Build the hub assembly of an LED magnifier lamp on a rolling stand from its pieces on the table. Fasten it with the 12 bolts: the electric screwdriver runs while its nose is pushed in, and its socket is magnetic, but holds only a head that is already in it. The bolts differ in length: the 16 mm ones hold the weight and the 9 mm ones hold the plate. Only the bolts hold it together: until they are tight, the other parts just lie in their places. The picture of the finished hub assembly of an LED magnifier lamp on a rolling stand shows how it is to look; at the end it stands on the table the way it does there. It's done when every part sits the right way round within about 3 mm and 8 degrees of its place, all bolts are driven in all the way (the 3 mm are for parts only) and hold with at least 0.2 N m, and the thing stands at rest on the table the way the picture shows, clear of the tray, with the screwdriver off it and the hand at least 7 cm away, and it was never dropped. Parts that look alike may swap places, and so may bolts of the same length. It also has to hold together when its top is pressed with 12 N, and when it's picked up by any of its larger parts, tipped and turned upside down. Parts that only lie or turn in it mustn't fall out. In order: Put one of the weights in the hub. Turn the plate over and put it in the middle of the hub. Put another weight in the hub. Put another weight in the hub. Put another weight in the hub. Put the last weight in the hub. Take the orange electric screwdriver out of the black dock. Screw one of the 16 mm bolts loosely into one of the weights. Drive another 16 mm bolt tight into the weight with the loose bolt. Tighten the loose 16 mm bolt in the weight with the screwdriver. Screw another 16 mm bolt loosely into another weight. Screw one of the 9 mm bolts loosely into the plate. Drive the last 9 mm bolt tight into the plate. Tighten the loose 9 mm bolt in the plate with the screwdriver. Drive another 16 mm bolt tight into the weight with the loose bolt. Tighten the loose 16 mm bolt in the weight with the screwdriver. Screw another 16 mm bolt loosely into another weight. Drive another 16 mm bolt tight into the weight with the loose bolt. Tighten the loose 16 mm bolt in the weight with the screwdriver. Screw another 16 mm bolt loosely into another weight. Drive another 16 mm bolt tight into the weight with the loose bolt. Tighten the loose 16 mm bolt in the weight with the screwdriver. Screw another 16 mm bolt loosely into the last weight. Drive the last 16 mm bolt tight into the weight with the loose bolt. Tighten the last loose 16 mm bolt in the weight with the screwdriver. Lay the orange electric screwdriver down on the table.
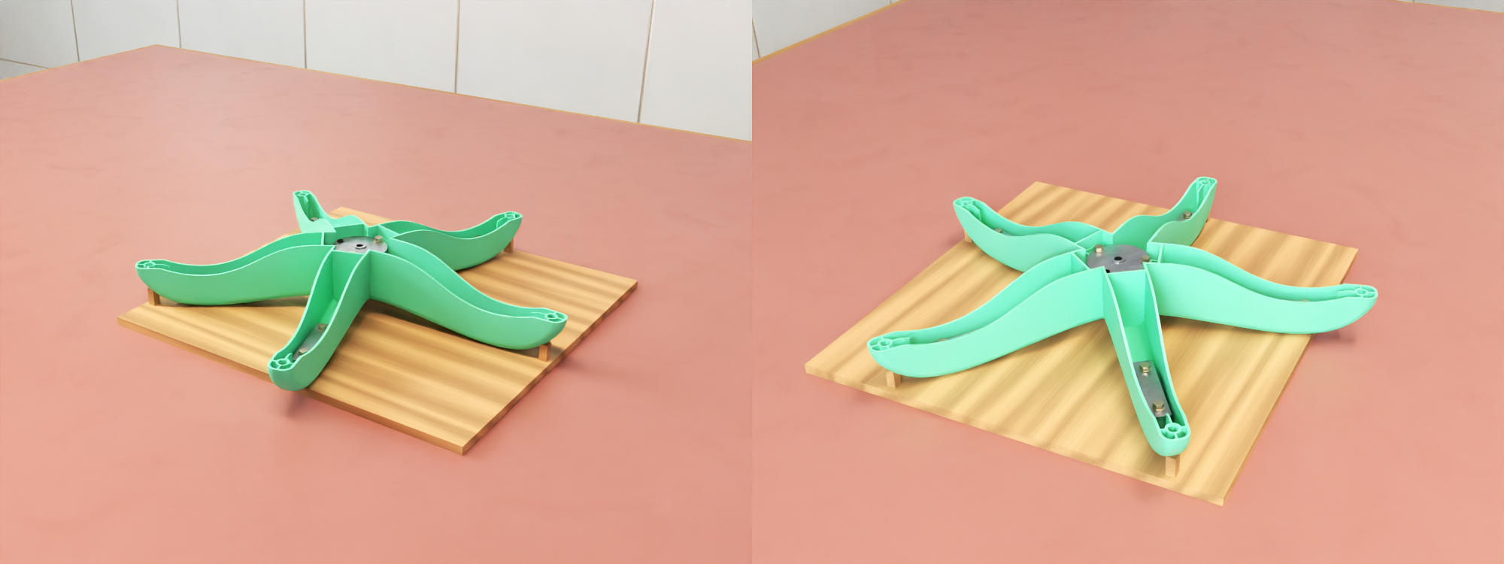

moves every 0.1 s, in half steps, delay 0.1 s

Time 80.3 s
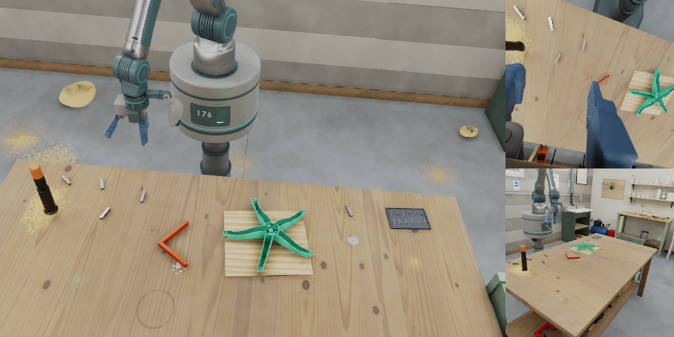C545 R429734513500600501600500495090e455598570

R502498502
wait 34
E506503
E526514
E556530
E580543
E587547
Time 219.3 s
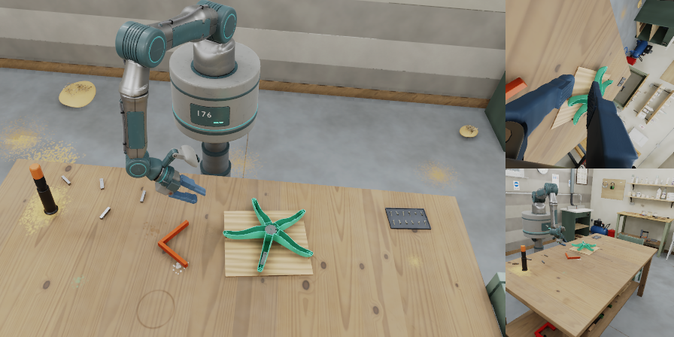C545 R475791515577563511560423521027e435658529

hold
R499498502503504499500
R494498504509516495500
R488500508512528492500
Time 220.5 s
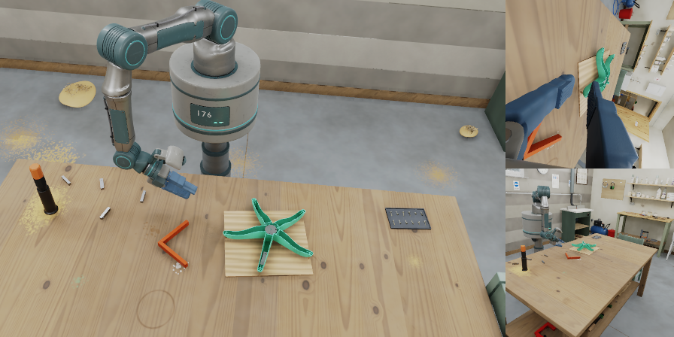C545 R467792517586549486546414477027e418666537

R481500508515532486500
R479500508516532485500
R477500507515532484500
R477500508514532484500
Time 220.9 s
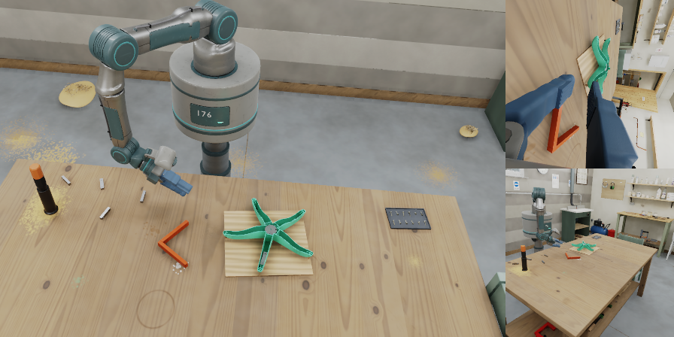C545 R462792518586543471529414458027e411670542

R478500509513532483500
R479500508515532484500
R477500508515532485500
R478500509513532482500
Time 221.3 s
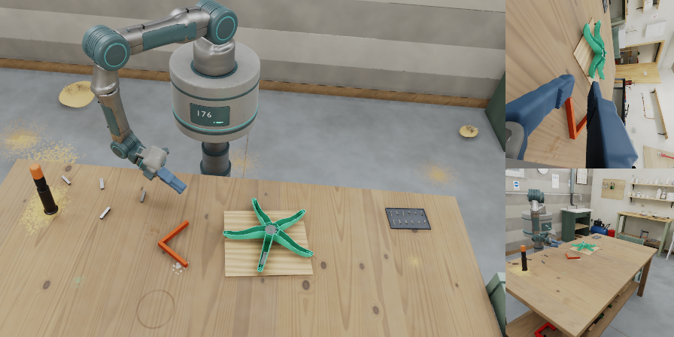C545 R457793519582537456507417444027e404674548

R475500509513532482500
R476502508513532483500
R477502509512532482500
R476502508514532482500
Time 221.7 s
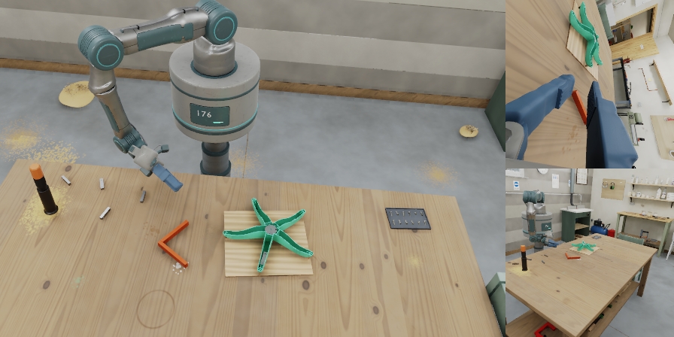C545 R452793520576532443486423438027e398678554

R474502509513532481500
R474502508512530481500
R475502509511530480500
R474502509512532481500
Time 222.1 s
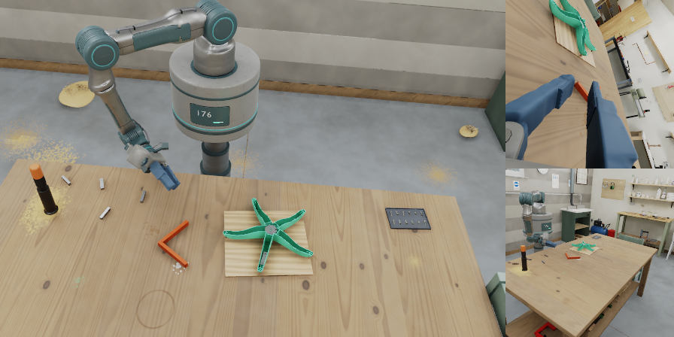C545 R446794522564528428459434437027e393682561

R473504511511532480500
R470504510510532480500
R469504511509532479500
R471504511509532480500
